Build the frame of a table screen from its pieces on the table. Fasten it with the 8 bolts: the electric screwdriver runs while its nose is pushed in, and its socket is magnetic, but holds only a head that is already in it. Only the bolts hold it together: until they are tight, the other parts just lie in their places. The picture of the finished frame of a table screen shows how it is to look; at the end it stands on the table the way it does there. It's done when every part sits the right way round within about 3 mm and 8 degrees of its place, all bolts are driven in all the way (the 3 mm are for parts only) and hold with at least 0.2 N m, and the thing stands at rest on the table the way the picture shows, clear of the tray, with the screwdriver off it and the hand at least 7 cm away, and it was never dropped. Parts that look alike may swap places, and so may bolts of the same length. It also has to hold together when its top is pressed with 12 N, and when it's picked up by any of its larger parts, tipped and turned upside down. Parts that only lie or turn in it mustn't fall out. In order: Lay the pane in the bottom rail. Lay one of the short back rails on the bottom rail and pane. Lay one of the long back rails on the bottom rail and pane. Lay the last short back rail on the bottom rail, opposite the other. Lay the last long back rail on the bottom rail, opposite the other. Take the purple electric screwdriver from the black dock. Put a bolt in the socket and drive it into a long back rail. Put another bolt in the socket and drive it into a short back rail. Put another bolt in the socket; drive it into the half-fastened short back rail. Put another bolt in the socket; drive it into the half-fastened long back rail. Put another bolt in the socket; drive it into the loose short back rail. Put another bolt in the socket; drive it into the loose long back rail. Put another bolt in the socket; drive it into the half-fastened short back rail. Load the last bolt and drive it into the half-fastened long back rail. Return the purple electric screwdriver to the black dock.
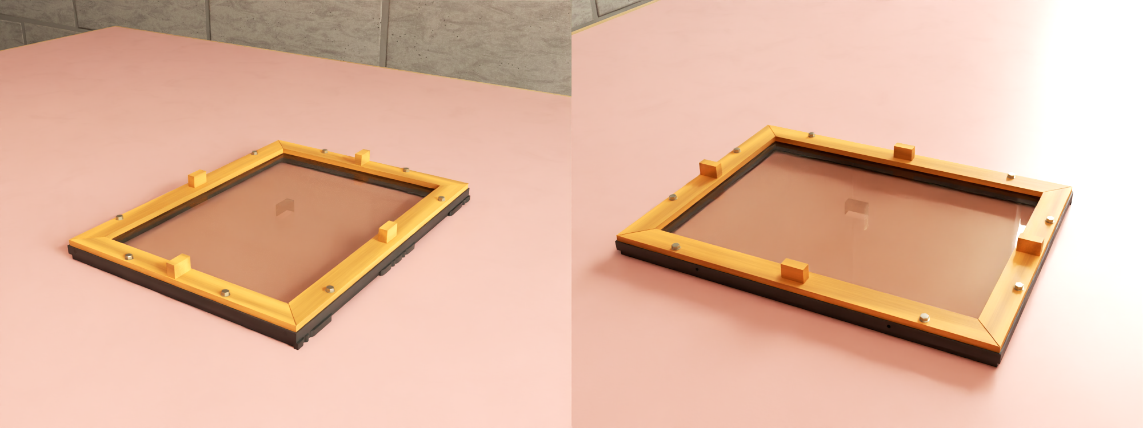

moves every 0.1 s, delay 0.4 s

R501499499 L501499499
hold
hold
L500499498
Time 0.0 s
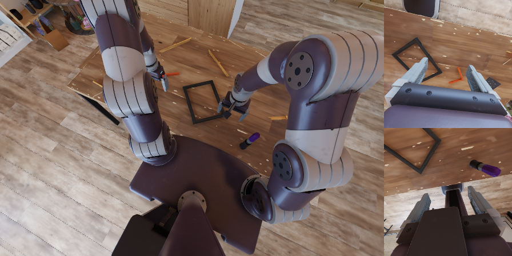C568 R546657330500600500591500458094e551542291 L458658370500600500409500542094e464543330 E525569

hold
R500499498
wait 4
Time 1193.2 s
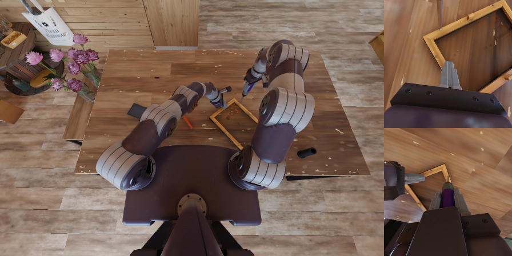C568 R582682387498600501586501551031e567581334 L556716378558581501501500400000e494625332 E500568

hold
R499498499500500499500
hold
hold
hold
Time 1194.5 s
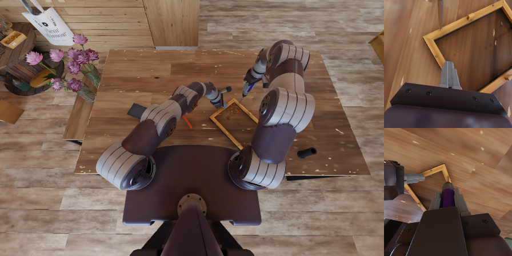C568 R582682387498600501586501551031e567581333 L556716377558581500501500400000e494625331 E500568

hold
hold
hold
hold
R499499499
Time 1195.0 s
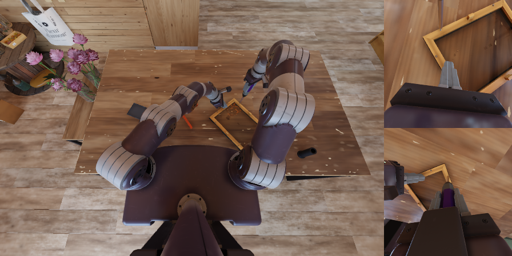C568 R582682387498600501586501551031e567581334 L556716377558581500501500400000e494625332 E500568

R499502499
R499503499
R499503499
R499503498
R499504498
hold
R500502499
hold
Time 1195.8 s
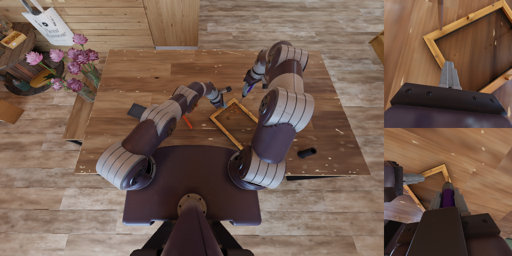C568 R582683387498600501586501551031e568582334 L556716377558581500501500400000e494625332 E500568

hold
R499503498
hold
hold
hold
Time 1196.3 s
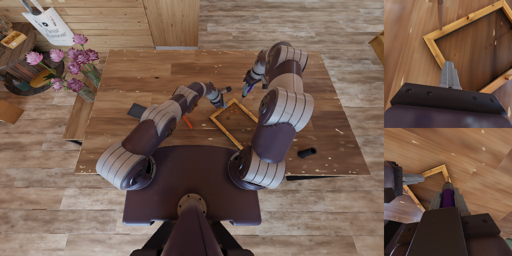C568 R582684387498600501586501551031e568583334 L556716378558581501501500400000e494625332 E500568

hold
hold
hold
R500503499
hold
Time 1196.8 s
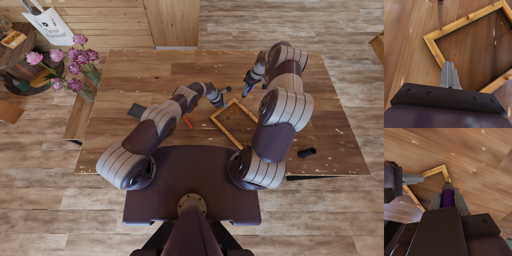C568 R582684387498600501586501551031e568583335 L556716378558581501501500400000e494625332 E500568

hold
R499502498
hold
R499503498
hold
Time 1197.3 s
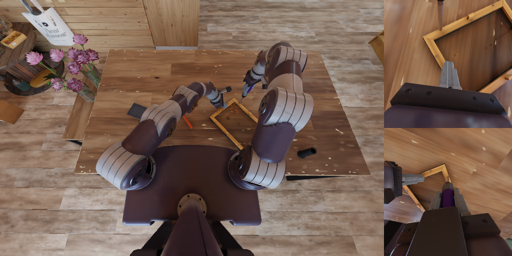C568 R582684387498600500586502551031e568583335 L556716378558581501501500400000e494625332 E500568

hold
hold
hold
hold
R500503499
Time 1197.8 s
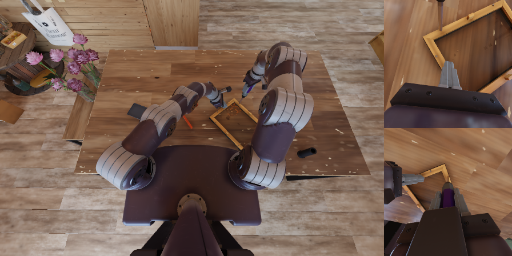C568 R582685387498600501586501551031e568583335 L556716378558581501501500400000e494625332 E500568

hold
hold
R499503498
hold
hold
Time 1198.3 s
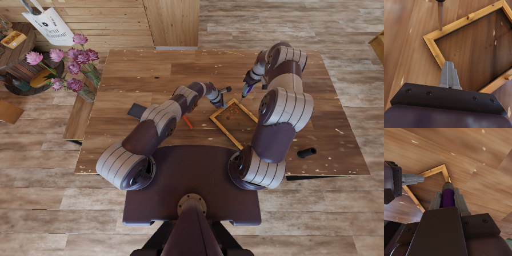C568 R582685387498600501586501551031e568583335 L556716378558581501501500400000e494625332 E500568

hold
hold
hold
R499503498
hold
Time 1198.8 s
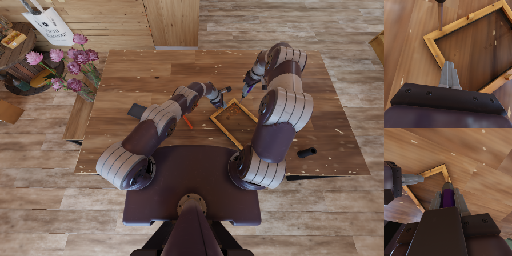C568 R582685387498600501586501551031e568584335 L556716378558581501501500400000e494625332 E500568

hold
R500503499
hold
hold
hold
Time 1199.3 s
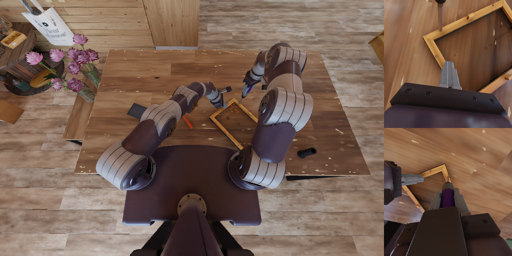C568 R582685387498600501586501551031e568584335 L556716378558581501501500400000e494625332 E500568

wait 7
R499503498
hold
hold
hold
hold
hold
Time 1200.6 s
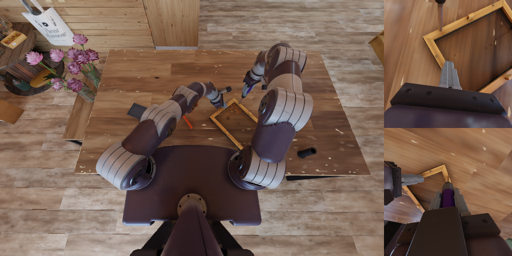C568 R582685387498600501586501551031e568584335 L556716378558581501501500400000e494625332 E500568

hold
hold
hold
Re502497506
hold
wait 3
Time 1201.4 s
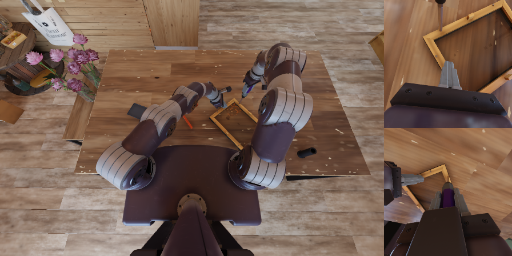C568 R582686387498600501586501551031e568584335 L556716378558581501501500400000e494625332 E500568

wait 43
R500503499 L499500500
R500502499
R500500499 L499501500
R500498499
R500495499
R500492500
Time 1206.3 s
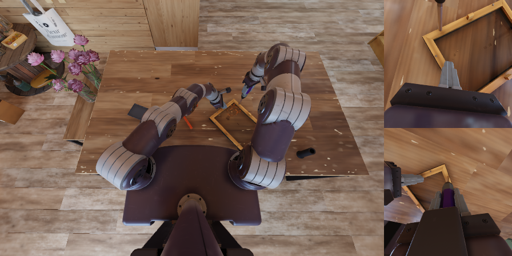C568 R582687387498600501586501551031e568584336 L556718378558581500501500400000e494628332 E500568

R500486501
R500482500
R499483499 L499500499
R500484500 L499497499
R499488500 L499491499
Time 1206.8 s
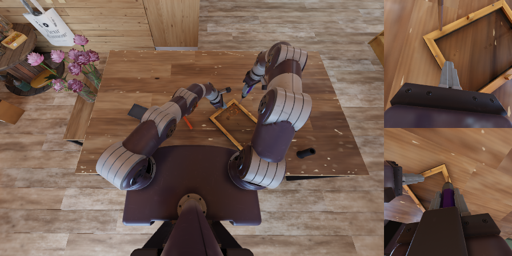C568 R582685387498600501586501550031e568583336 L556718378558581500501500400000e493628331 E500568

R499491499 L499486499
L499483498
L499484497
L499488498
L499493498
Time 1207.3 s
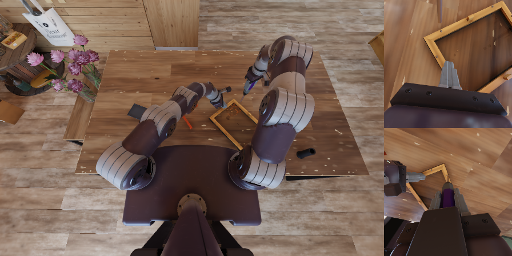C568 R582678387499600501586501551031e567578334 L556716377558581501501500400000e494626331 E500568

L499495499
hold
hold
hold
hold
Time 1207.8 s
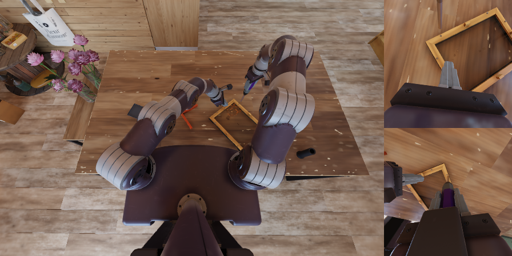C568 R582678387499600501586501551031e567577334 L556711377558581501501500400000e494618332 E500568

hold
R499497499
R499492499 L499493498
R499484498e500488501 L499485498
R498476498e500479502 L499477499
R499471499e501474502 L498472499
R499470498e501473502 L498470498
R499468499e501472501 L499469498
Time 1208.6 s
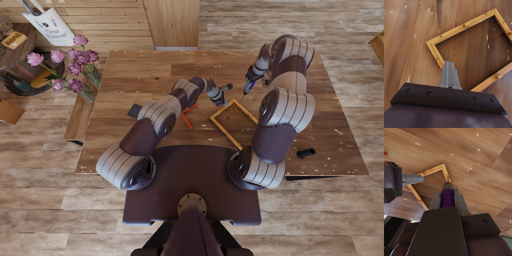C568 R582677387499600501586501551031e567577333 L556709377558581500501500400000e494617332 E500568

R499470499e500474501 L499471498
R499474499 L499476499
R499481499e500485501 L499482499
R498489498 L499490498
hold
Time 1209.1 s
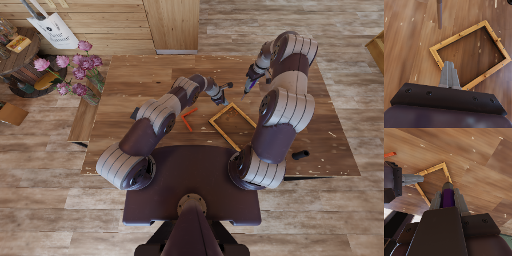C568 R582674387499600501586501551031e567575333 L556707377558581501501500400000e495615332 E500568

L498500498
hold
hold
hold
R499498499
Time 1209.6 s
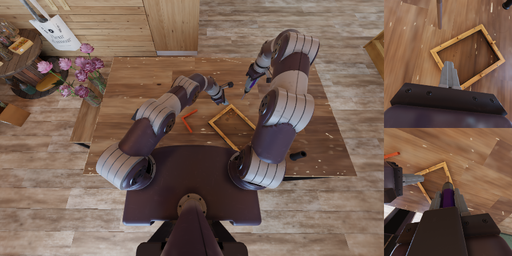C568 R582673387499600501586501551031e567573333 L556706377558582500501500400000e495613332 E500568

hold
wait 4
R500497497 L499497498
R503497493 L499492498
R509497487 L498487499
R517497480 L498482499
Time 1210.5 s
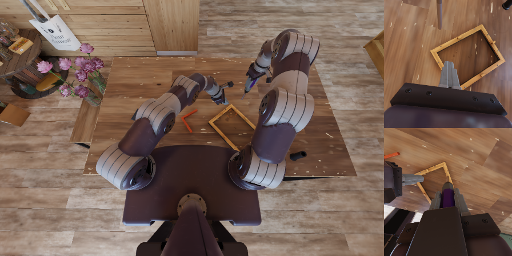C568 R582673387499600501586501551031e567573333 L556706377558581500501500400000e495612332 E500568

R525496473 L499480498
R530495467 L499482498
R533495464 L499487498
R534496463 L499492498
R534496463
